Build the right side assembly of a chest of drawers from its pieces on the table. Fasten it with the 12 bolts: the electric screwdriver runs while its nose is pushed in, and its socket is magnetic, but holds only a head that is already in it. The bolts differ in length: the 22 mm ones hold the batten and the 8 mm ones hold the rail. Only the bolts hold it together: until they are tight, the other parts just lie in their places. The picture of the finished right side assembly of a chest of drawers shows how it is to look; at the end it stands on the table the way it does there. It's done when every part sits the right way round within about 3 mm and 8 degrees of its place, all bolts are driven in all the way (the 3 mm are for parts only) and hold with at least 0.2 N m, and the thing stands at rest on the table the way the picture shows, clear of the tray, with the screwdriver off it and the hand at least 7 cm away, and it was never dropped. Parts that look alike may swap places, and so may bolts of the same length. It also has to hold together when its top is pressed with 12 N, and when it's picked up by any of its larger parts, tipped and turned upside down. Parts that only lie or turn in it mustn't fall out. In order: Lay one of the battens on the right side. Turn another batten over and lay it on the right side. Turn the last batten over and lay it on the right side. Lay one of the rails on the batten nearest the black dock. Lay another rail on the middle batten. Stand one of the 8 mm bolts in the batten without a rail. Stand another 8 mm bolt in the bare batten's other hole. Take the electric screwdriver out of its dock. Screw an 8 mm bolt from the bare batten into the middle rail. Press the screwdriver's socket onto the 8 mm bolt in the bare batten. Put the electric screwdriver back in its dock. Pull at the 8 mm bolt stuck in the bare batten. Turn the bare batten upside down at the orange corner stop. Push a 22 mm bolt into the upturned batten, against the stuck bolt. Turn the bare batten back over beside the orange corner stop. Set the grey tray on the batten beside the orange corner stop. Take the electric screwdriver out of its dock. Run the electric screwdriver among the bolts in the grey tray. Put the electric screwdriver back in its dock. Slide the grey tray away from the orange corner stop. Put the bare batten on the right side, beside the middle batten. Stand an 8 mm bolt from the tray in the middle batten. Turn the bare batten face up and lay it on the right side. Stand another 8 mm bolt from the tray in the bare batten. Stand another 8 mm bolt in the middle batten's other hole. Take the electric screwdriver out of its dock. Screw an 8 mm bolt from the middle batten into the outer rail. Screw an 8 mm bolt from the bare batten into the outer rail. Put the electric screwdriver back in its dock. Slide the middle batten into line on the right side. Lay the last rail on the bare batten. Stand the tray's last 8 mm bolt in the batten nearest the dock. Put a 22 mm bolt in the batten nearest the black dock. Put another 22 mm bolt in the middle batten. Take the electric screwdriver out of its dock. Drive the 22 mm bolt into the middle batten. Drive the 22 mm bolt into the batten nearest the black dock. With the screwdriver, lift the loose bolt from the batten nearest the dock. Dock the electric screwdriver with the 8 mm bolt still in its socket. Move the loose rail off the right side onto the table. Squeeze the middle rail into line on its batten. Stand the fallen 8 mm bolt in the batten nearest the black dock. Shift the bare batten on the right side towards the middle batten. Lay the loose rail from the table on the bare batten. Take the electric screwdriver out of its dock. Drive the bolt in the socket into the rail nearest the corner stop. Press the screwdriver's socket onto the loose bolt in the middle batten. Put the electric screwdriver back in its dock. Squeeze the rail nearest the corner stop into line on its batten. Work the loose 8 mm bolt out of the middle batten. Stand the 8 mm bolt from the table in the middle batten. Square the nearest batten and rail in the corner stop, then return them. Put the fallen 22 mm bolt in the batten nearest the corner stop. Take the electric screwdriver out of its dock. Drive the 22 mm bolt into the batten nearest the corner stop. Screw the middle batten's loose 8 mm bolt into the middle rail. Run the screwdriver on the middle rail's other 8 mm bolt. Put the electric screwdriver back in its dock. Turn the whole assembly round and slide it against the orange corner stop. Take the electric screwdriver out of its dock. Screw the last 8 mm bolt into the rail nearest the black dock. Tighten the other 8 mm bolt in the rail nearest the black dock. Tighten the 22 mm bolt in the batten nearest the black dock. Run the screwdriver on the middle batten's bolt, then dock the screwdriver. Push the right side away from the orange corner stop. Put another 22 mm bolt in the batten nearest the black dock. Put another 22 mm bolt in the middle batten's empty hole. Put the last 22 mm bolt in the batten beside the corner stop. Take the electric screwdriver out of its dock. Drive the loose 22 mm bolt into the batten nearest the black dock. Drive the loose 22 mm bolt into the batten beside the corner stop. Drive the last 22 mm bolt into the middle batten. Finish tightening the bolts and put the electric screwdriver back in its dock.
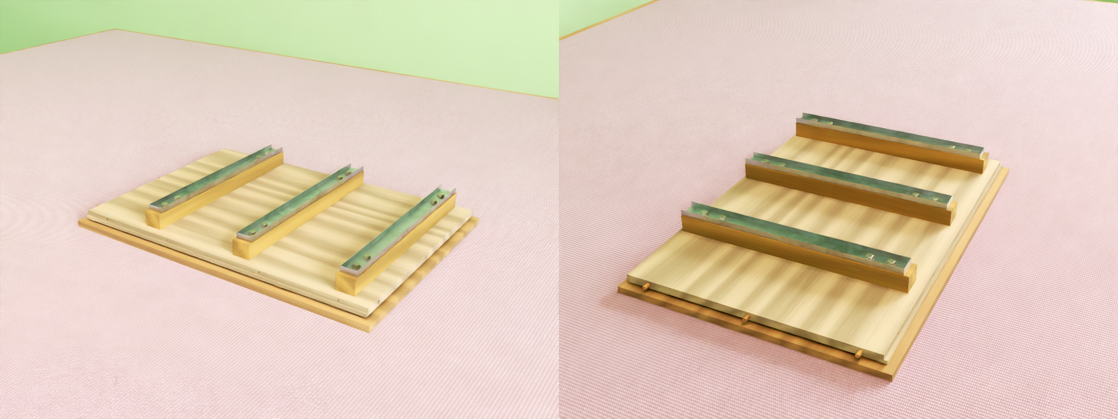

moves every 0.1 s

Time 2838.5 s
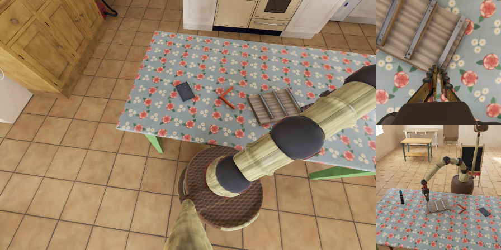C566 R684700367489598517575497567006e616575309

hold
hold
hold
hold
